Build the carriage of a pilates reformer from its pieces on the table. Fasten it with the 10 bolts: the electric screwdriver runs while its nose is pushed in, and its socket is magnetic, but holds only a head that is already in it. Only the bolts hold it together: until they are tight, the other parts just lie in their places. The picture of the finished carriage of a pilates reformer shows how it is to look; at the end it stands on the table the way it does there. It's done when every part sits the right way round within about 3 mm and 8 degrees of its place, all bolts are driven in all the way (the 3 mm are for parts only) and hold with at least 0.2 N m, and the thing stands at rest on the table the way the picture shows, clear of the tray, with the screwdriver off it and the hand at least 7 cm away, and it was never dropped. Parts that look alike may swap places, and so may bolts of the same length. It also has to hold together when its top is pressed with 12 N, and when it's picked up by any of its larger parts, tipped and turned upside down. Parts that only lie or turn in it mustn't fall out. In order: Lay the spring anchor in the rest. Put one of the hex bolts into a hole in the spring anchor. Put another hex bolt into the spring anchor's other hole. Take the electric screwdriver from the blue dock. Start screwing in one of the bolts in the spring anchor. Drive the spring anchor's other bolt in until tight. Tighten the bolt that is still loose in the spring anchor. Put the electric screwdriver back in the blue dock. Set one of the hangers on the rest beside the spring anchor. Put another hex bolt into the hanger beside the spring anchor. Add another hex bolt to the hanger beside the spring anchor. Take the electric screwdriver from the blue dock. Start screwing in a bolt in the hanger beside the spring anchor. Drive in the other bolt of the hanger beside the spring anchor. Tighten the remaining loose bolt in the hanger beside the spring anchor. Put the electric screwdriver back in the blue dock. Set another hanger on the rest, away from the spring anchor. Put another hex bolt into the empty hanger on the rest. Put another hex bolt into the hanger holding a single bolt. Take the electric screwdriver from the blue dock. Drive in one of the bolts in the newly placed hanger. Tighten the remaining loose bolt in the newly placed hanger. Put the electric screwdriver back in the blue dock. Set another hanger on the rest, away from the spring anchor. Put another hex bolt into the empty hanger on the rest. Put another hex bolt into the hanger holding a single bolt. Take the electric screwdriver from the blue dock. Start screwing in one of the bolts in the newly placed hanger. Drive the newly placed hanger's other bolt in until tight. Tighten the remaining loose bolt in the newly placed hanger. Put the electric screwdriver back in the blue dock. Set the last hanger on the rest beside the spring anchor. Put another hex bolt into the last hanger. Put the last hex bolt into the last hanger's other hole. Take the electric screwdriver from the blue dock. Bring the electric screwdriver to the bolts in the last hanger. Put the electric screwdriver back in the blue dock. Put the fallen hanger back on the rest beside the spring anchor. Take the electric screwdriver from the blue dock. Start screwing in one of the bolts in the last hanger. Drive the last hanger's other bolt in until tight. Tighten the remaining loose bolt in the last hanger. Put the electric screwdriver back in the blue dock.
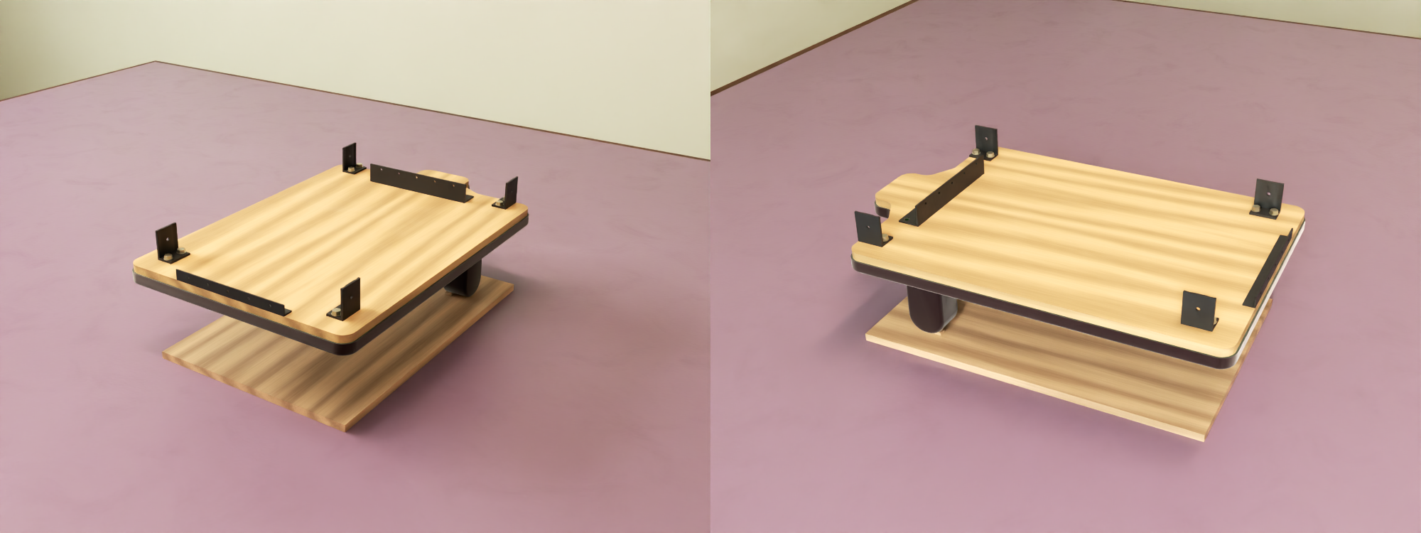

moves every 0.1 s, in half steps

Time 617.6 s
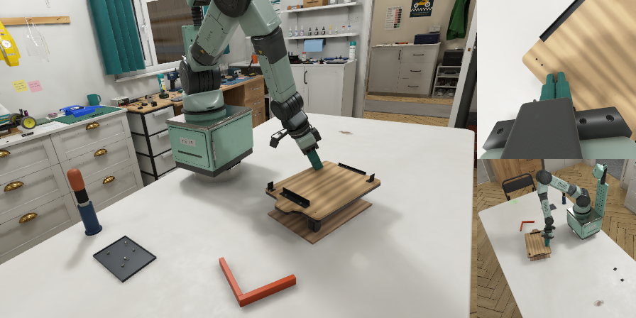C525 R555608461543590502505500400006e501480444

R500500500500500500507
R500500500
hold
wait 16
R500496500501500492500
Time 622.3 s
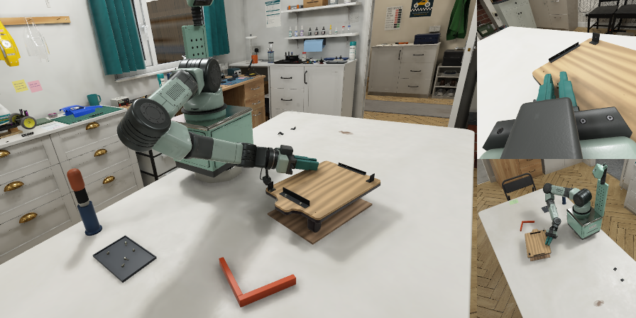C525 R553606461597524503503500400013e438550420

R500502500500500500487
hold
hold
hold
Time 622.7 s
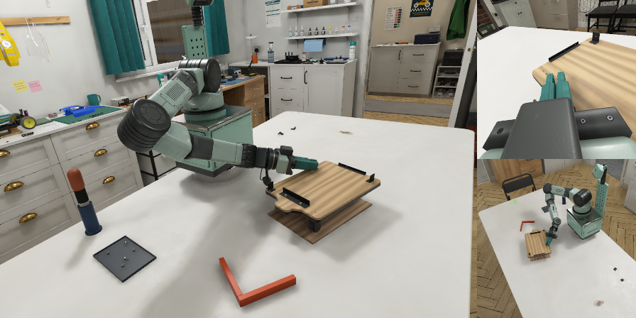C525 R553606461597524503503500400006e438550420

hold
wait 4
Re536466485
hold
hold
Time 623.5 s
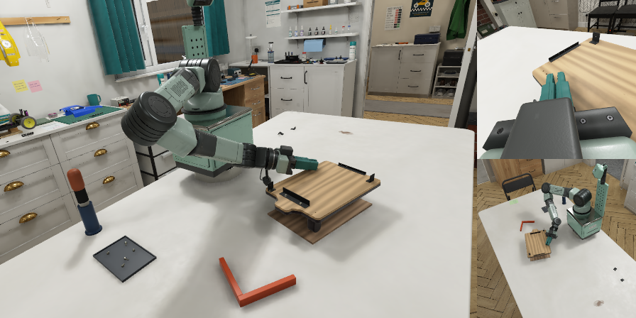C525 R553606461597524503504500400006e442546418

hold
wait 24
R502492498500496502500
R507480495499490510500
R511472493498482518500
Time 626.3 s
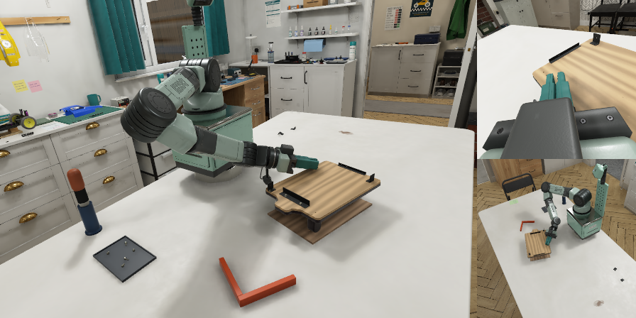C525 R554604461596526506507500400006e444541418

R515474491498476524500
R517480492496472526500
R517486492494472525500
R515490491492472525500
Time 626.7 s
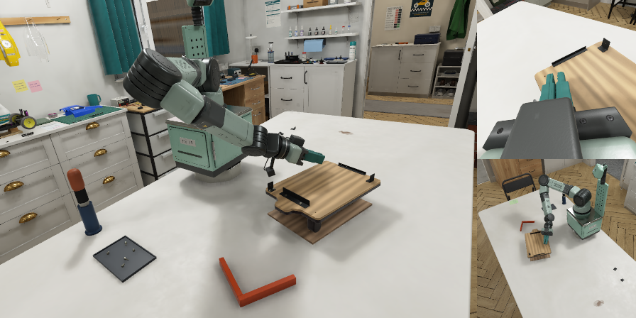C525 R557600459587543523525500403006e450522417

R515490491491472527500
R515492491489472527500
R517494492488470525500
R515496491488470523500
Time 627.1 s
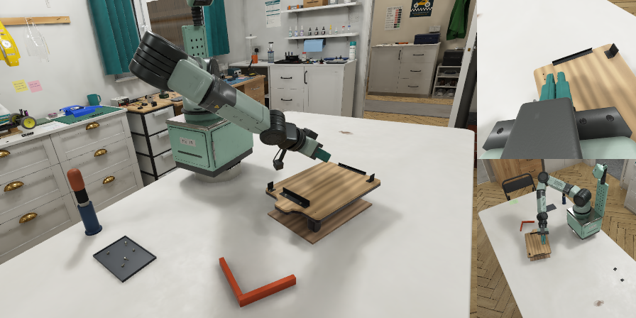C525 R560598457571561535545500411006e455515418

R513496491488472523500
R513496493486472523500
R513498495482472522500
R513498495482472520500
